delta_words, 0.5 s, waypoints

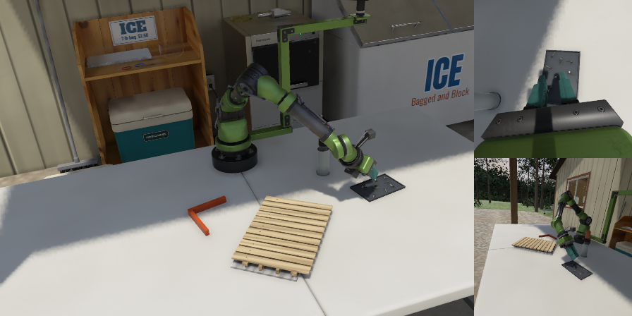R 358 797 1271, 53 72 46, 67 -1 -75, 26. Camera 1622, -4 49 87, 100 8 0

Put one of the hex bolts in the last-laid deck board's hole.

R left 20 down 22 away 10 tipaway 7 cw 33 tipright 13
